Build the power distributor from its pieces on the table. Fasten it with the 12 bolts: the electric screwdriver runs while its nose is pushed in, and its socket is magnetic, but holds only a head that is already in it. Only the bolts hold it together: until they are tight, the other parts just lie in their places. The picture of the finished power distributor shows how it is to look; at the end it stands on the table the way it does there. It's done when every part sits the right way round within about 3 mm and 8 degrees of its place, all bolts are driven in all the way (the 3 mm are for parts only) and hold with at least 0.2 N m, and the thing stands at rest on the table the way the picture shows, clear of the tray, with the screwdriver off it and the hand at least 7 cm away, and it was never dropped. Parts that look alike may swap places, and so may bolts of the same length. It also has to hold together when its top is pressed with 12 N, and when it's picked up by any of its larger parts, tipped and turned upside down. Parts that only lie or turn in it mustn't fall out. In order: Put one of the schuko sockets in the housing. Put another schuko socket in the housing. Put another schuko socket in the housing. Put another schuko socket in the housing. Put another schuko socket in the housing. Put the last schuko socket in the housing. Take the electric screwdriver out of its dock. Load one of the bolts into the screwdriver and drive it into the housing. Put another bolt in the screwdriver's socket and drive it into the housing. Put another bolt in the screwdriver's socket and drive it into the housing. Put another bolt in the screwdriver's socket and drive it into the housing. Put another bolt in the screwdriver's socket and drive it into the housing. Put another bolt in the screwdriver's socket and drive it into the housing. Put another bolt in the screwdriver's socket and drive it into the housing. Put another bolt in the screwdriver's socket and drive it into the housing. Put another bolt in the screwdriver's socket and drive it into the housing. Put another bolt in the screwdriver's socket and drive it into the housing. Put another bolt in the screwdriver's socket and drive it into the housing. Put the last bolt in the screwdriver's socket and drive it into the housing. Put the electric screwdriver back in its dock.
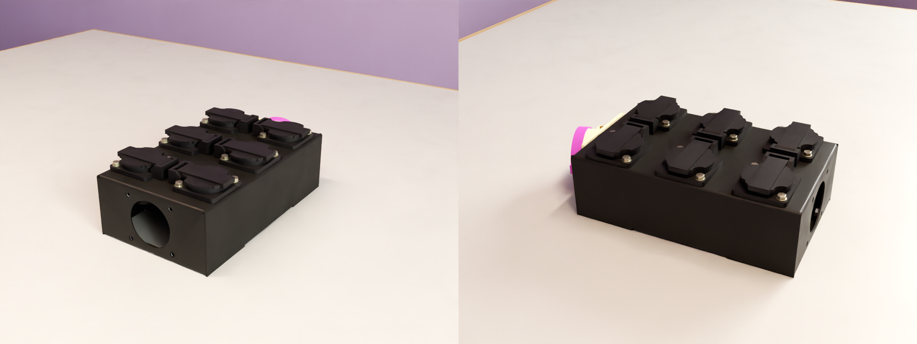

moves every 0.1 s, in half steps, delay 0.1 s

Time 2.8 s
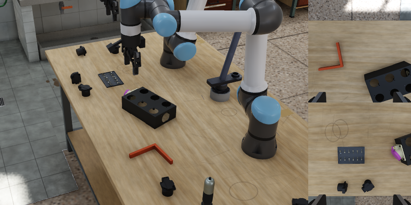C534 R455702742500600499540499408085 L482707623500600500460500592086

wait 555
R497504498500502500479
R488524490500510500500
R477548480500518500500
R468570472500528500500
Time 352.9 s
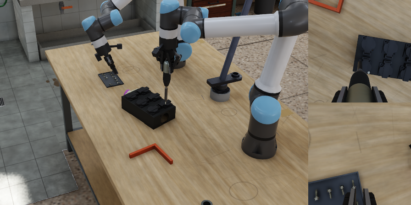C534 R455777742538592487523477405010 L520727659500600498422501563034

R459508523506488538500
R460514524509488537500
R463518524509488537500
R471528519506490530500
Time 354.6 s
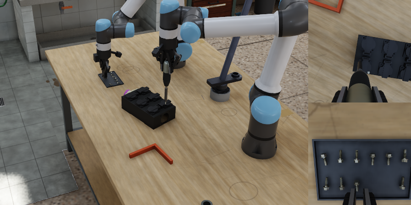C534 R442787750499600498540499408010 L520727659500600498422501563034

hold
hold
hold
hold
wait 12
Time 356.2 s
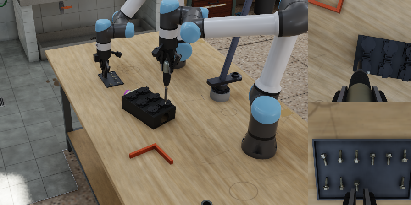C534 R442787750499600498540499408010 L520727659500600498422501563034

hold
hold
hold
hold
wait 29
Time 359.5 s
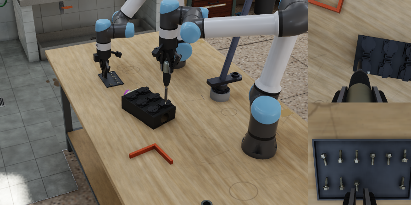C534 R442787750499600498540499408010 L520727659500600498422501563034

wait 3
L500502500
L500506500
L500510500
L499510502
L499510502
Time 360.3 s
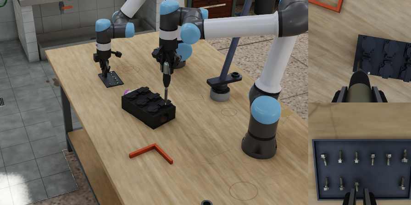C534 R442787750499600498540499408010 L520729659500600498422501563034

L500508500
L500508500
L500508500
L500506500
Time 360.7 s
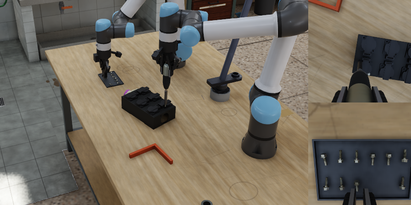C534 R442787750499600498540499408010 L520731659500600498422501563034

L501502498
L501500498
L500500500
hold
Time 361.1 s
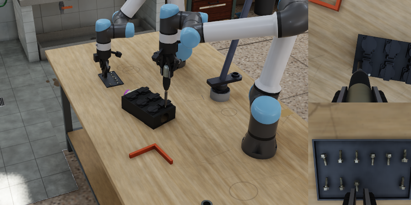C534 R442787750499600498540499408010 L520732659500600499422501563034

hold
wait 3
L500500500
L500504500
L500510500
